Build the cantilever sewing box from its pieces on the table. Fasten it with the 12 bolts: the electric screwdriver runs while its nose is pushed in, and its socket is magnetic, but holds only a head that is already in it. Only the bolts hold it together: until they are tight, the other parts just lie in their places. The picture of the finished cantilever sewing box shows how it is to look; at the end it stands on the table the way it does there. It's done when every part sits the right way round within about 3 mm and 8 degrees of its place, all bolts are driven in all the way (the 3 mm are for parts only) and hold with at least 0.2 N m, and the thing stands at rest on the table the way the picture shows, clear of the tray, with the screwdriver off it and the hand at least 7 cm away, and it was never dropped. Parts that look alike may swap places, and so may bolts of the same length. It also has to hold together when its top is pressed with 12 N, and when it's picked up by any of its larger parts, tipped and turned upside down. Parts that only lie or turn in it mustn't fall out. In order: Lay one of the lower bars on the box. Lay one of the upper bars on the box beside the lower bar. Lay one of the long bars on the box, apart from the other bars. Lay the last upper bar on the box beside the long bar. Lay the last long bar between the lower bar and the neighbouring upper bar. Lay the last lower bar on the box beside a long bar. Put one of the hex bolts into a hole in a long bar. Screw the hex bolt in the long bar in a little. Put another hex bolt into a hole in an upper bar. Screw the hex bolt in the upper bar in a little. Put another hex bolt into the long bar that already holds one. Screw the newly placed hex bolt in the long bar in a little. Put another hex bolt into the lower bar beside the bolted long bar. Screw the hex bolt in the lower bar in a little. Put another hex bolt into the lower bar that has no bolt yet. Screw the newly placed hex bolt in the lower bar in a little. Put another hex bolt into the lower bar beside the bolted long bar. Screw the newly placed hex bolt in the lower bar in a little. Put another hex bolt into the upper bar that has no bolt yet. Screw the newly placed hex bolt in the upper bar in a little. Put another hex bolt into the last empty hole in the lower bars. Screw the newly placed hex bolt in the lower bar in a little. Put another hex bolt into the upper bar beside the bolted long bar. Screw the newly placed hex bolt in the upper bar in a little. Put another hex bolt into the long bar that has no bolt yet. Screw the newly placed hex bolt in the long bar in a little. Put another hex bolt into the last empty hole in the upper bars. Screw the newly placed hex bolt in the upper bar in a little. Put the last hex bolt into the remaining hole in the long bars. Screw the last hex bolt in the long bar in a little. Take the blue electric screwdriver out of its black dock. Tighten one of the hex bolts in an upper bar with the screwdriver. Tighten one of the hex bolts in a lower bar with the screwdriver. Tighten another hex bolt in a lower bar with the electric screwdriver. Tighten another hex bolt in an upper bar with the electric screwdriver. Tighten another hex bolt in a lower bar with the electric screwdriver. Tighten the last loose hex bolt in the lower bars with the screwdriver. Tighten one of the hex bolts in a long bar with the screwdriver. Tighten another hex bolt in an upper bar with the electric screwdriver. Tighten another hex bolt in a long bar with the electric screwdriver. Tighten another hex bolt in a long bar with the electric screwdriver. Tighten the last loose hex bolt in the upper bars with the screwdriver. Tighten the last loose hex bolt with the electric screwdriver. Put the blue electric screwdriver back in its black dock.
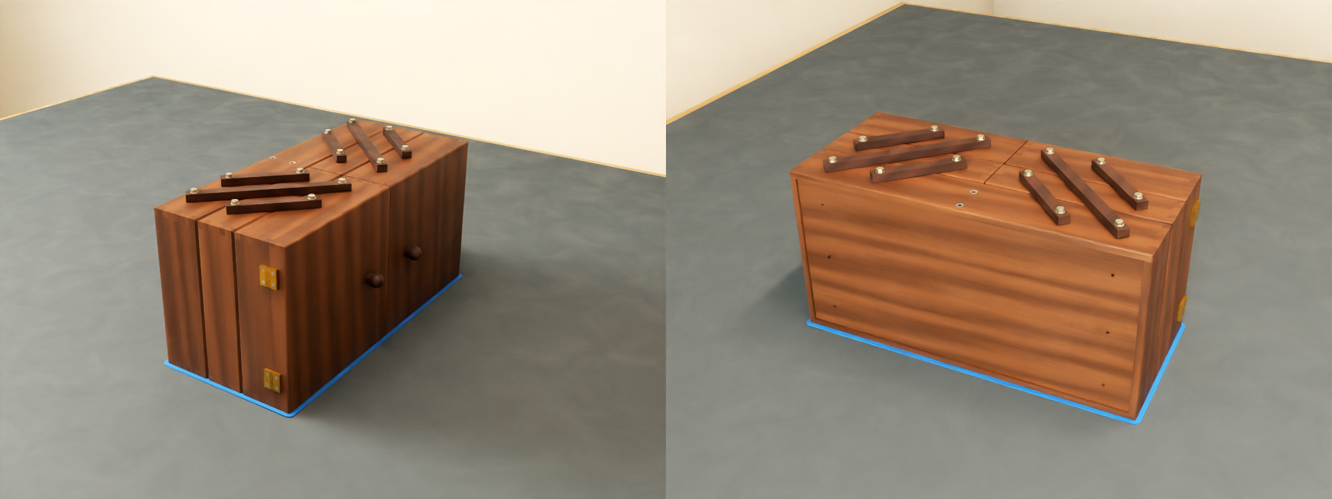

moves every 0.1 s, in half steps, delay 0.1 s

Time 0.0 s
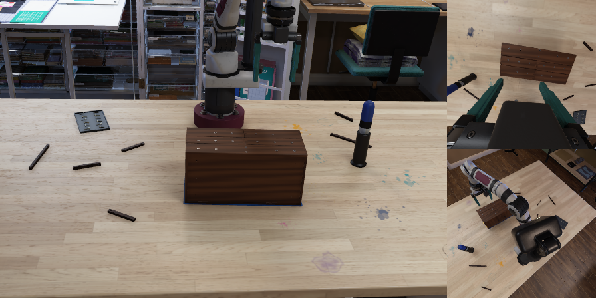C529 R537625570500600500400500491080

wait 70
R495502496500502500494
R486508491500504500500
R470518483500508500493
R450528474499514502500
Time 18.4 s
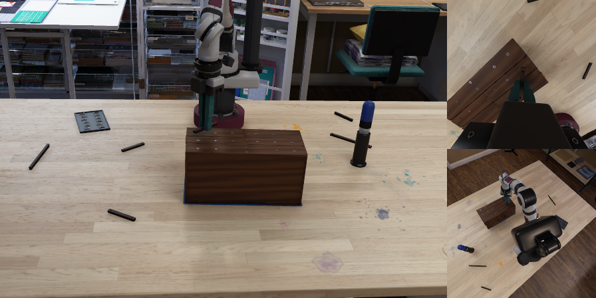C529 R496659568499600499428500569008

R504506501
hold
hold
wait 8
R501504498
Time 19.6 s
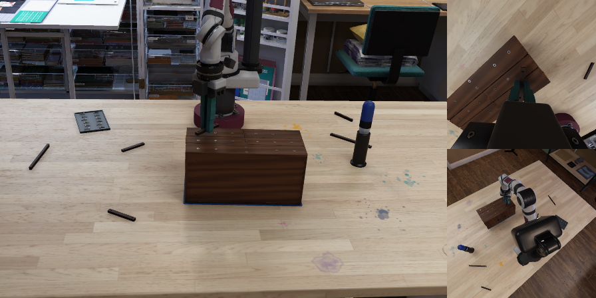C529 R497661569499600500427500569008

R499508497
R499512497
R501514498
R501514498
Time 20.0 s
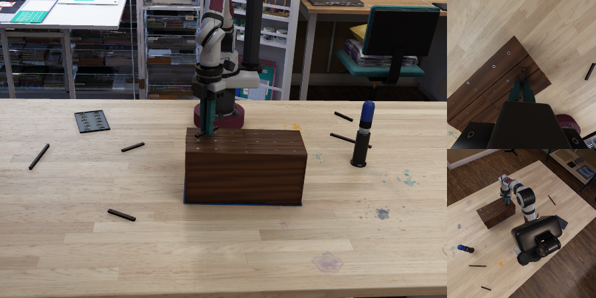C529 R497663568499600500427500569008

R501510498
R501506498
R500502500501500498514
R500500500501500498510
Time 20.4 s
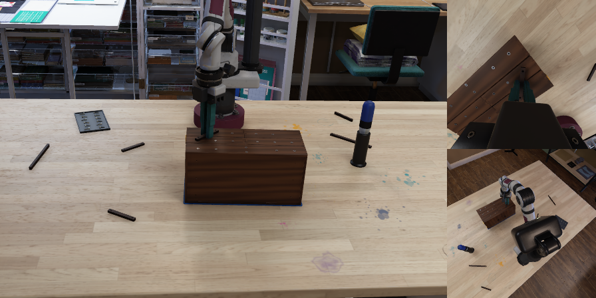C529 R497664568500600500427500569008

R500500500
hold
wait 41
R500500500500500500504
R497496501
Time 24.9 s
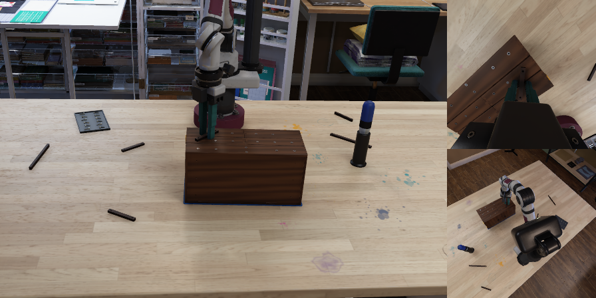C529 R497664568500600500427500569018

R495490502
R483480505
R465470509499502502504
R443470518
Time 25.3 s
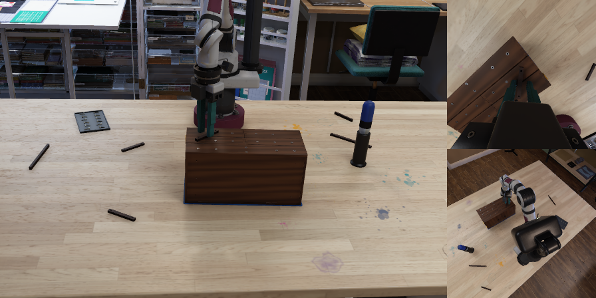C529 R494661569500600500427500569026

R424476528500502500503
R412492539502502501500
R407508545502502501503
R412522551501502503500
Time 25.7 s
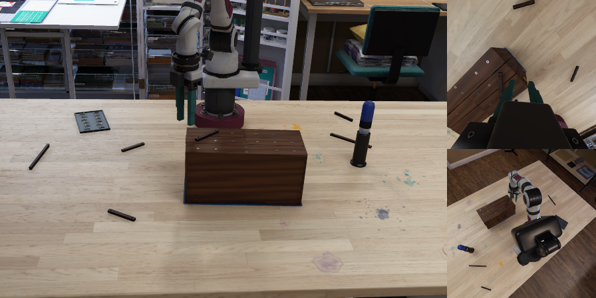C529 R478658575500600500429500570032

R418532556501504503500
R424544558
R430552560501502503500
R437558563501504503500
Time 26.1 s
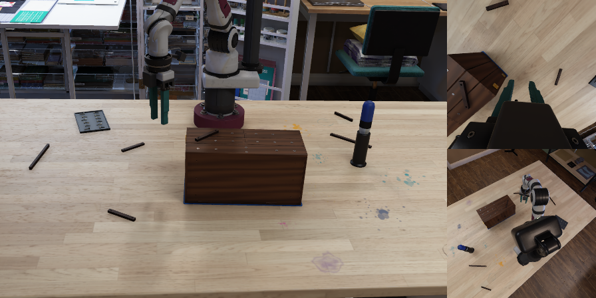C529 R463664585501600500430501571032

R442560566501504503505
R449562571
R455564573501504503500
R459562574502504501497
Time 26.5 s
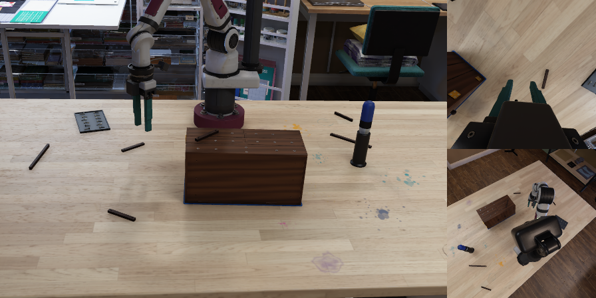C529 R449678601500600499431501573037

R461556573502504501500
R471548564
R481540548501502503500
R489530530
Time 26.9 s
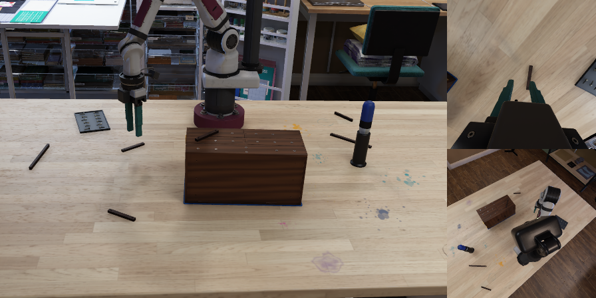C529 R442688614501600500433501574034

R496520516
R500510506
hold
hold
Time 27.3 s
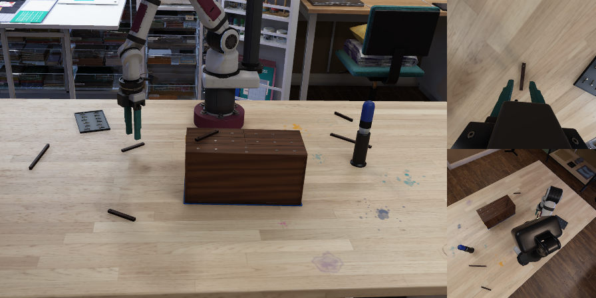C529 R441693618500600500433500575034

R500500500
hold
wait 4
R500502500500500500488
R498508499
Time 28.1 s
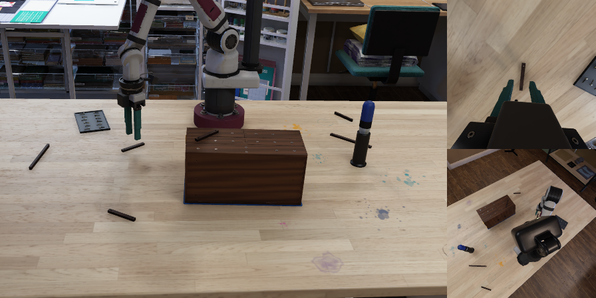C529 R441693618500600500433500575034

R498516499
R498528499500502500500
R498534499
R500532500
